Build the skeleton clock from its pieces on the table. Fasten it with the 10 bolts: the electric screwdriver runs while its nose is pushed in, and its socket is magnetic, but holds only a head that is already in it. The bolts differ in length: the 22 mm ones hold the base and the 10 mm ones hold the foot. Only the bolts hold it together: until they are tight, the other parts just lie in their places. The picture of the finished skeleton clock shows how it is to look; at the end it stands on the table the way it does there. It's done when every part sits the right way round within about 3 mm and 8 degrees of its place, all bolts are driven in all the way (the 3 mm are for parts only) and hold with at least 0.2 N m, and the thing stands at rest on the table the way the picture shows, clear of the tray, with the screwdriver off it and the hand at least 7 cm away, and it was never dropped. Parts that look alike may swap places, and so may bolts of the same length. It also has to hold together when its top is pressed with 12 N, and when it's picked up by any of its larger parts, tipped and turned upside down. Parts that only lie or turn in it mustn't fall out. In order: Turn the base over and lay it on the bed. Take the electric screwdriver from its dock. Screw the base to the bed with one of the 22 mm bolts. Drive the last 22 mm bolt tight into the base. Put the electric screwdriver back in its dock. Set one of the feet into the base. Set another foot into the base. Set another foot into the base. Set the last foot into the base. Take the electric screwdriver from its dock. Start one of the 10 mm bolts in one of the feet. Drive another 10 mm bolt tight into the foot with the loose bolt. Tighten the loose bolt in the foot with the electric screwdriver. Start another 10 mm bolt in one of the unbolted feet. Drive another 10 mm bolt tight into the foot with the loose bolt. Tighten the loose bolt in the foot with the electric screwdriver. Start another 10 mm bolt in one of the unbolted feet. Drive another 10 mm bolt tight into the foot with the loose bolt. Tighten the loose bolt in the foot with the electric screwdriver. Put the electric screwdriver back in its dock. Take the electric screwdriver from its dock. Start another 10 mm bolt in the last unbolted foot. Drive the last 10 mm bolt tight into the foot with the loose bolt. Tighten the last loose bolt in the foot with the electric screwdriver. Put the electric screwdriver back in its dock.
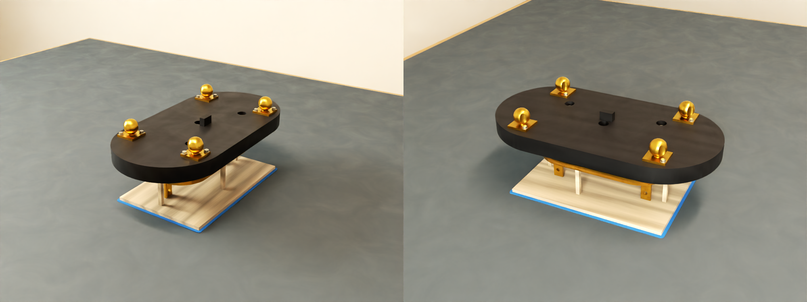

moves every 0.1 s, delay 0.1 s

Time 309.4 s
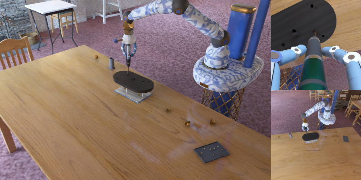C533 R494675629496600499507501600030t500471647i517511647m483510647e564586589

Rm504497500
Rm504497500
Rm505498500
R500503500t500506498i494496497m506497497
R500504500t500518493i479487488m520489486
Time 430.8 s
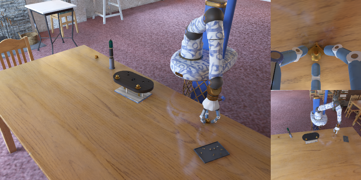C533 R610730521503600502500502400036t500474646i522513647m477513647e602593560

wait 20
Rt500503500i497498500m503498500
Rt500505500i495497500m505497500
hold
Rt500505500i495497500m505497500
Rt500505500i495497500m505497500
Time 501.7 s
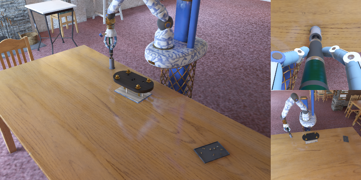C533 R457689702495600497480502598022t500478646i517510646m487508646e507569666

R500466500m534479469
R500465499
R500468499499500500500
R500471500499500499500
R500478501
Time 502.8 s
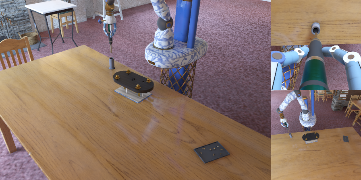C533 R457666702496600496480503598022t500478646i517510646m487508646e521560666

hold
hold
hold
hold
hold
hold
hold
hold
hold
Rm534479469
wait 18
Rm533478469
hold
B500501500
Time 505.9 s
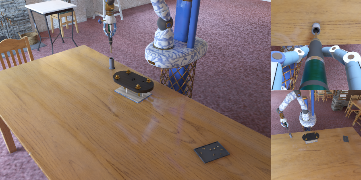C533 R457666702496600495480504598022t500478646i517510646m487508646e521560667

Rm534479469 B500506500
B500513500
B501520500
B501527500
R500499499 B501534500
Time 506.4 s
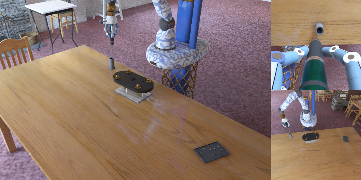C533 R460666698496600495480504598022t500478646i517510646m487508646e525560663

B501539501
B501544501
B502548500
B502552500
B502554500
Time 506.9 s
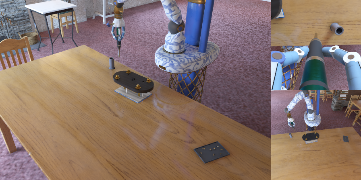C533 R475666681496600495480504598022t500478646i517510646m487508646e540560646

B502554501
B501554501
Ri465478469 B501555500
B502552500
B502549500
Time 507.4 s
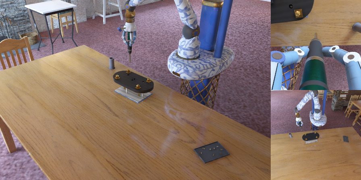C533 R496666658496600495480504598022t500478646i517510646m487508646e561560624

B501545500
B501541501
B501535501
B501529500
B501523500
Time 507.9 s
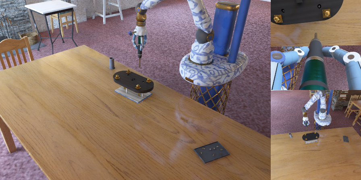C533 R512666640496600496480503598022t500478646i517510646m487508646e577560606

Ri465477469 B500516500
B500508500
hold
hold
hold
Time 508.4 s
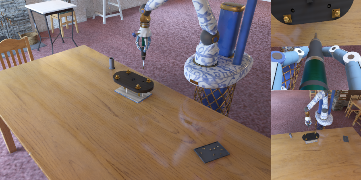C533 R517666635496600495480504598022t500478646i517510646m487508646e582560601

hold
Rt501530482
Rt501530482
Rt501530482
Rt501530482
Rt501530482
Rt501530482
Rt501530482
Rt501530482
Rt501530482
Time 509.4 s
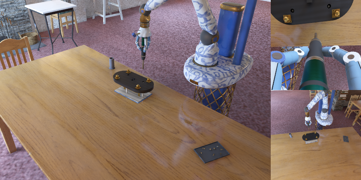C533 R517666635496600495480504598022t500478646i517510646m487508646e582560601

Rt501530482
Rt501530482
Rt501530482
Rt501530482
Rt501530482
Rt501530482m533478470
Rt501530482
Rt501530482
Rt501530482
Rt501530482
Rt501530482
Rt501530482
Rt501530482
Rt501530482
Rt501530482
Rt501530482
Rt501530482
Rt501530482
Rt501530482
Rt501530482
Rt501531482
Rt501531482
Rt501530482
Rt501530482
Rt501531482
Rt501531482m533479470
Rt501531482
Rt501530482
R501497499t501530482
R501495497t501531482
R504494491500498500500t501531482
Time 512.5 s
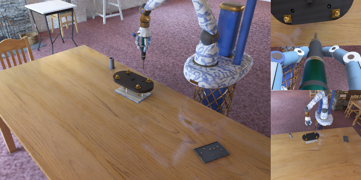C533 R517666635496600495480504598022t500478646i517510646m487507646e582560601

R508494482500497500500t501531482
R513494472500496500500t501531482
R516495463500495500500t501531482
R518497458500494500500t501531482
R518499456500493499500t501531482
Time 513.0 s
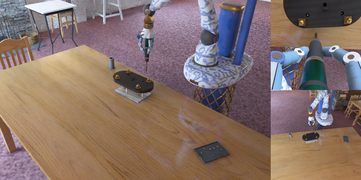C533 R523664620496600496472503596022t500478646i517510646m487508646e591556600

R518500455499494499500t501531482
R517501454499494500500t501531482
R518504454499493500500t501531482
R519507454500493499500t501531482
R519508454500494499500t501531482
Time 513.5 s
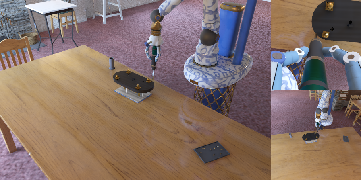C533 R532665594497600496460503592022t500478646i517510646m487507646e600554600

R519507455499494500500t501531482
R520506456499494500500t501531482
R521507456499494500500t501531482
R521508455499493500500t501531482
R521508456499493499500t501531482m533479471
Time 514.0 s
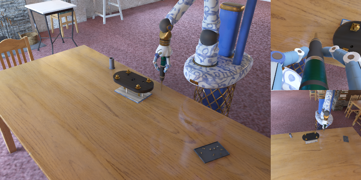C533 R542670569497600496450502586022t500478646i517510646m487507646e602555594

R521507458499494499500t501531482
R522507458499494500500t501531482
R523507457499493500500t501531482i464477468m532479471
R523507457499493500500t501531482
R523507457499494500500t501531481
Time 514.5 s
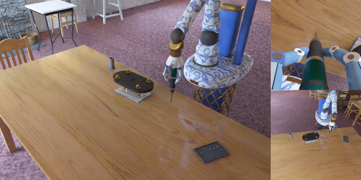C533 R554675544498600495439503579022t500478646i517510646m487507646e603557584

R524508457499494499500t501531481
R524508457499494499500t501531481
R523507457499494500500t501531481
R523506457499493500500t501531481
R522507457499493500500t501531481
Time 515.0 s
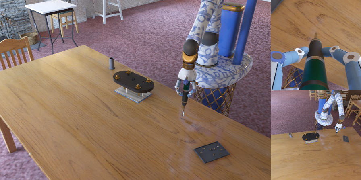C533 R567680519499600495430503571022t500478646i517510646m487507646e604563570

R522508459499494500500t501531481
R523508460499494500500t501531481
R524507460499493500500t501531482
R523506460499493500500t501531482
R523506459499494500500t501531482
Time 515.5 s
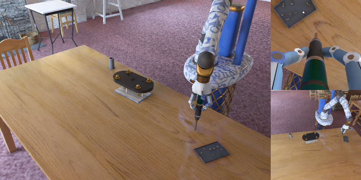C533 R579685495500600495421503562022t500478646i517510646m487507646e608572556

R524507458499494500500t501531482i465476468
R525507458499494500500t501531482
R525507459499494500500t501531482m533480472
R523508464499494499500t501531482
R518509471499495499500t501531482
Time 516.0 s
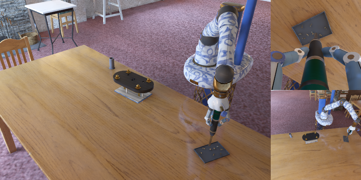C533 R593689472501600495415503552022t500478646i517510646m487507646e612586542

R511507481498497500500t501531482m532480472
R505505490499498500500t501531482
R502502496499499500500t501531481
R500500498t501531481
Rt501531481
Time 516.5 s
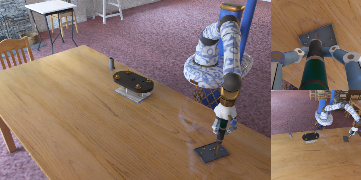C533 R597693464501600495412504548022t500478646i517510646m487507646e614595536

Rt501531481
Rt501531481
Rt501531481i464476467
Rt501531481
Rt501531481
Rt501531481
Rt501531481
Rt501531481
Rt501531482m532481473
Rt501531482
Rt501531482
Rt501531481
Rt501531481
Rt501531481
Rt501531482
Rt501531482
Rt501531481
Rt501531481
Rt501531481
Rt501531481
Rt501531481
Rt501531481m531481473
Rt501531481
Rt501531481
Rt501531481
Rt501531481
Rt501531481i464476466
Rt501531481
Rt501531481
Rt501531481
Rt501531481
Rt501531481
Rt501531481
R500499501t501531481m531481474
R501499501t501531481
R502500503t501531481
R504501506t501531481
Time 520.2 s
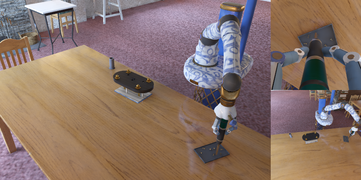C533 R597693464501600494412504548022t500478646i517510646m487507646e614595536

R505501507t501531481
R504501507t501531481
R504501506t501531481
R503500504t501531481
Rt501531481
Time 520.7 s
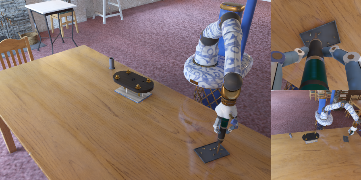C533 R600694467501600494412504548022t500478646i517510646m487507646e615592537

R500499501t501531481
Rt501531481
Rt501531481
Rt501531481
Rt501531481
Rt501531482
Rt501531482
Rt501531482
Rt501531481
Rt501531481
Rt501531482
Rt501531482m531482475
Rt501531482
Rt501531481
Rt501531481
Rt501531481
Rt501531481
Rt501531481
Rt501531481
Rt501531481
Rt501531481
Rt501531481
Rt501531481m530482475
Rt501531481
Rt501531481
Rt501531481
Rt501531481
Rt501531481
R499499501t501531481
R497499501t501531481
R494500501t501531481
R493501502t501531481
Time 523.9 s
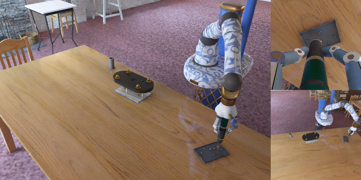C533 R599695468501600494412504548022t500478646i517510646m487507646e615592537

R494503502t501531481
R497503501t501531481
R499502500t501531482
R500502500t501531482
R500502500t501531481m530482476
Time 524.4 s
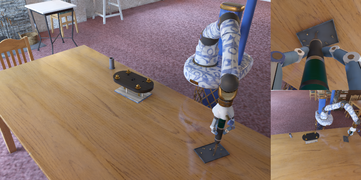C533 R597697468501600494412504548022t500478646i517510646m487507646e614593537

R500501500t501531481
R500500501t501531481
Rt501531481
Rt501531482
Rt501531481
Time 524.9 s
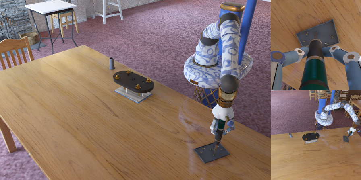C533 R597697468501600494412504548022t500478646i517510646m487507646e614593537

Rt502531481
Rt502531481
Rt502531481
R498499499500498500500t502531481
R496499499500496500500t502531481
R494499498500492500500t502531481
R492499496500488500500t502531482
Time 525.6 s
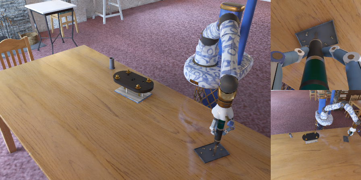C533 R596697468502600494411504545022t500478646i517510646m487507646e613593537

R489499494500485500500t502531481
R488500494500483500500t502531481
R488500494500483500500t502531481
R488499494500483500500t502530482i464476465
R488499493500483500500t502530482
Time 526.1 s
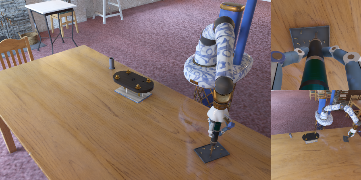C533 R590698463503600495402504518022t500478646i517510646m487507646e608597535

R488499494499484500500t502531482i464476466
R489499494499484500500t502531482
R489500494500484500500t502531481
R491500496500487500500t502530482
R493500497500491500500t502530482
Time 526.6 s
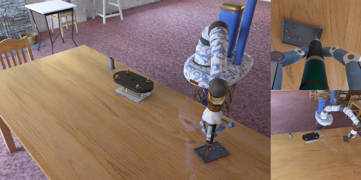C533 R584698458505600497401504486022t500478646i517510646m487507646e602602533

R497500499500495500500t502530482
Rt502530482m529483477
Rt502530482
Rt502530482
Rt502530482
Rt502530482
Rt502530482
Rt502530482
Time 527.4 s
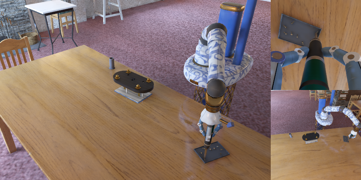C533 R582698457505600497403505478022t500478646i517510646m487507646e601604533

Rt502530482
Rt502530482
Rt502530482
Rt502530482
Rt502530482
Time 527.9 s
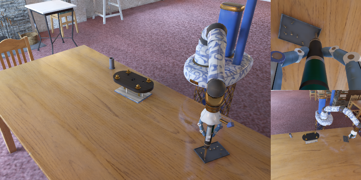C533 R582698457505600497403505478022t500478646i517510646m487507646e601604533

Rt502530482
Rt502530482
Rt502530482
Rt502530482
Rt502530482
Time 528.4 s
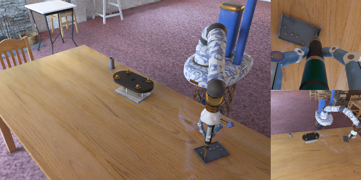C533 R582698457505600497403505478022t500478646i517510646m487507646e601604533

Rt502530482
Rt502530482
Rt502530482
Rt502530482
Rt502530482i464475466
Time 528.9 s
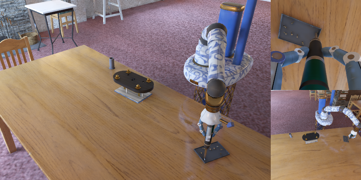C533 R582698457505600497403505478022t500478646i517510646m487507646e601604533

Rt502530482
Rt502530482
Rt502530482
Rt502530482
Rt502530482
Rt502530482
Rt502530482
R499500499500499501500t502530482
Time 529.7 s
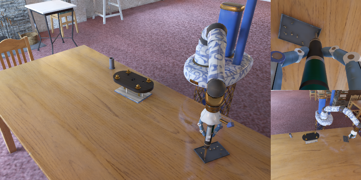C533 R582698457505600497403505478022t500478646i517510646m487507646e601604533

R498500498500498501500t502530482
R498500497499497500500t502530482
R498500496499496500500t502530482
R498500495t502530482
R499500495500499501500t502530482m529484478
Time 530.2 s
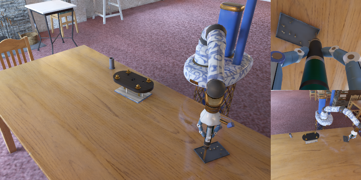C533 R581698455505600497404504473022t500478646i517510646m487507646e600605533

R500500495t502530482i464475465
R500499495t502530482i463475464
R500499496t502530482i464475465
Rt502530482
Rt502530482
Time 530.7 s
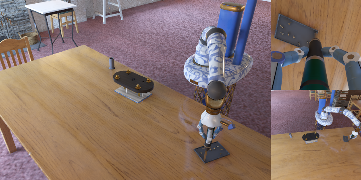C533 R581697453505600497404504472022t500477646i517509646m487507646e600609531

R499499499t502530482
Rt502530482
Rt502531482i463475464
Rt502531482
Rt502531482
Rt502531482i464475465
Rt502531482
Rt502531482
Rt502531482i463475464
Rt502531482
Rt502531482
Rt502531482i464475465
Rt502531482
Rt502531482
Rt502531482i463475464
Rt502531482
Rt502531482
Rt502531482i464475465
Rt502531482
Rt502531482
Rt502531482i463475464
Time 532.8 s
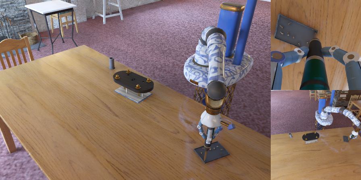C533 R581697453505600497404504472022t500477646i517509646m487507646e600609531

Rt502531482m528484478
Rt502531482
Rt502531482
Rt502531482
Rt502531482
Rt502531482
Rt502531482
Rt502531482
Rt502531482m528484479
Rt502531482
Rt502531482
Rt502531482
Rt502531482
Rt502531482
Rt502531482
R500496500498500500500t502531482
R500493502496500500500t502531482
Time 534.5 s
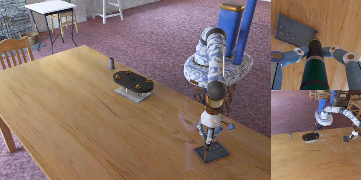C533 R581697453505600497404504472022t500477646i517509646m487507646e600609531

R499492506493500501500t502531481i464475466
R498493510490500501500t502532481i465476467m528484479
R497496514486501501500t502532481
R497499518483501500500t502532481
R498502520481501500500t502532481
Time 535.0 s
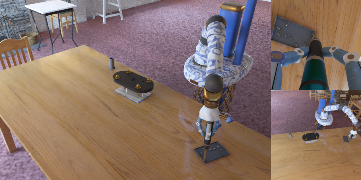C533 R580695456503598481404498473022t500478646i517510646m487507646e600594538

R498505521481501500500t502532481
R497508522482501500500t502532480i465475466
R497510522482501500500t502532481i464475466
R498512523481501500500t502532481
R499513524481501500500t502531481i465476467
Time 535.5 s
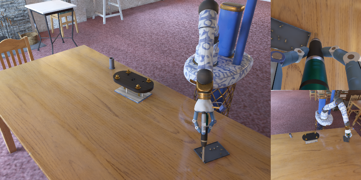C533 R579698467502585448403488477022t500478646i517510646m487507646e590581551

R500515525481501500500t502531481
R502517525481501500500t502532481i465475466e460526505
R503518525481501499500t502532481
R503519524481500499500t502531481
R504520524481500499500t502531481i465476467
